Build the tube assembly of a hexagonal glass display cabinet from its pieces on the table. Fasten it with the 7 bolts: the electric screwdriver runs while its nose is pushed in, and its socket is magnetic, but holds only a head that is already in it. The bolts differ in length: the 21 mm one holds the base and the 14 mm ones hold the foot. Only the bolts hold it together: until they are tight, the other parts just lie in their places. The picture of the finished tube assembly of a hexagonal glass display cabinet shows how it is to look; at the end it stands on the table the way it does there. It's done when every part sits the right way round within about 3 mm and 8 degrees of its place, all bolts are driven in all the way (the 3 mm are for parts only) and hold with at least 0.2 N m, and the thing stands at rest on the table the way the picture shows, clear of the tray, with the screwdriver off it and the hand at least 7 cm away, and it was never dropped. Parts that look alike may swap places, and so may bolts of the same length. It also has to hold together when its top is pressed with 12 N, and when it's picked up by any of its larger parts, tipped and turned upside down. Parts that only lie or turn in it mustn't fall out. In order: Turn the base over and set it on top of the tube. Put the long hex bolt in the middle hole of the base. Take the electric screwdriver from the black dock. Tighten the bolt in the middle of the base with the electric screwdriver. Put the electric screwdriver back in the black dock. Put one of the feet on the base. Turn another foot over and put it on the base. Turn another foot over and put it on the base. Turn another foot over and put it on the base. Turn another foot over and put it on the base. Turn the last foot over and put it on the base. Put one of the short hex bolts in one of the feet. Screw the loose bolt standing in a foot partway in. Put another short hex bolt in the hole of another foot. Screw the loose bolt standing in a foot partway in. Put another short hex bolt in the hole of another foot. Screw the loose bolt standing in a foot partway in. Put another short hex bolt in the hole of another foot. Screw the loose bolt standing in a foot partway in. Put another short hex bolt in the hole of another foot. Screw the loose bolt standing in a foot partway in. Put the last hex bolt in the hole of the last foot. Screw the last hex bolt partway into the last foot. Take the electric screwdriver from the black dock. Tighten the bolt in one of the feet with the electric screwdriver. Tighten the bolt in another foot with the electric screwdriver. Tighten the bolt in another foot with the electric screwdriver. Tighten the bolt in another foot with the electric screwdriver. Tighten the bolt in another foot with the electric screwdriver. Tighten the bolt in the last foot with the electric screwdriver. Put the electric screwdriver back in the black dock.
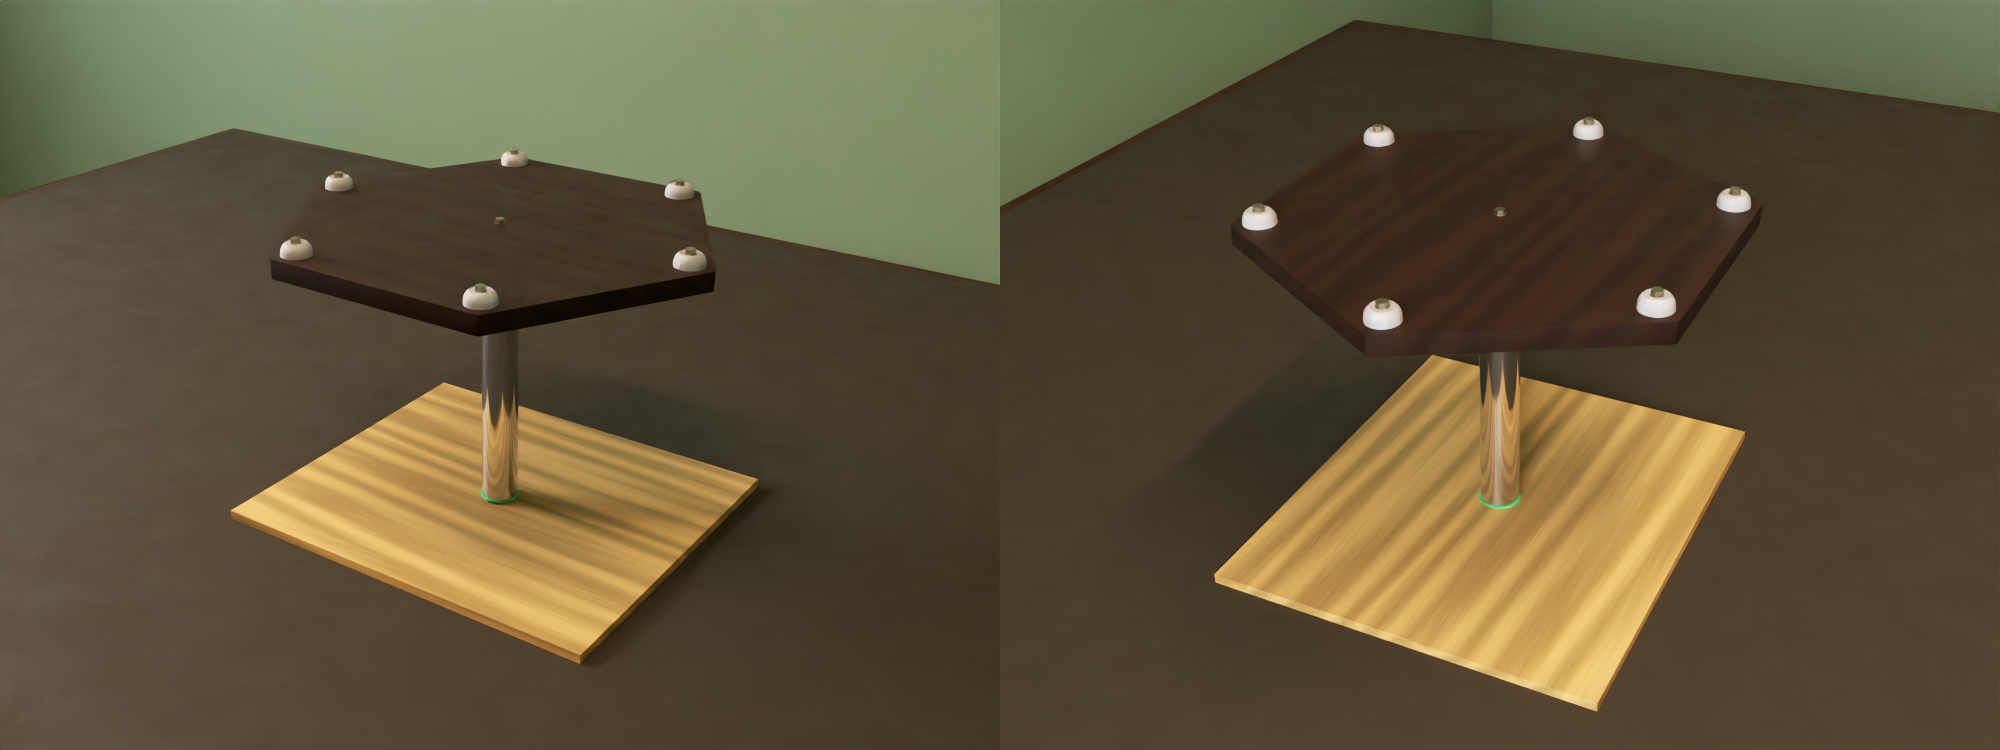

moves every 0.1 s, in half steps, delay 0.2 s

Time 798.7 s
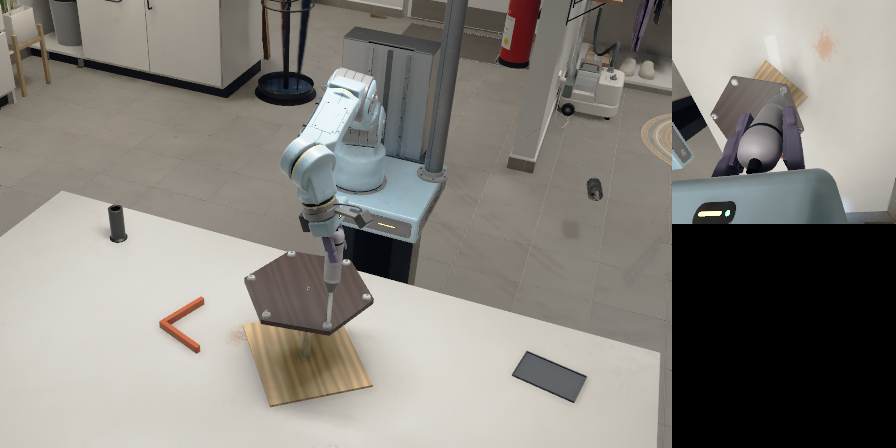C534 R517723550530595489466499406034e521676635

hold
hold
hold
hold
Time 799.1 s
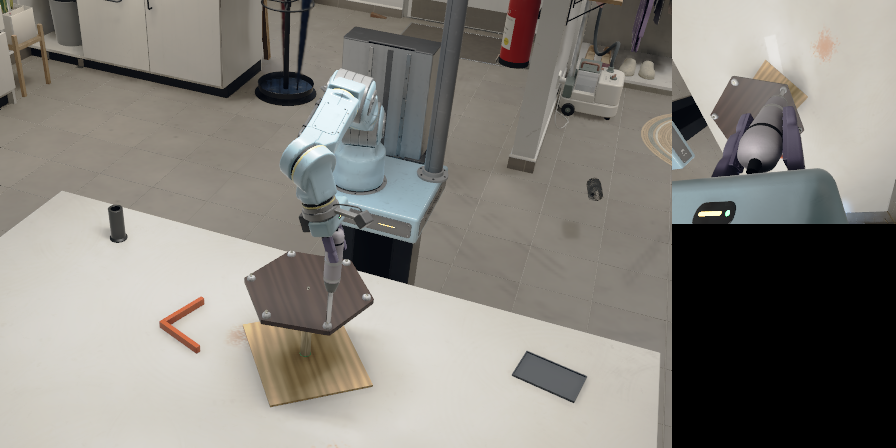C534 R517723550530595489466500406034e521677634

hold
R499504502
R499508502
R497510501
R498510499
hold
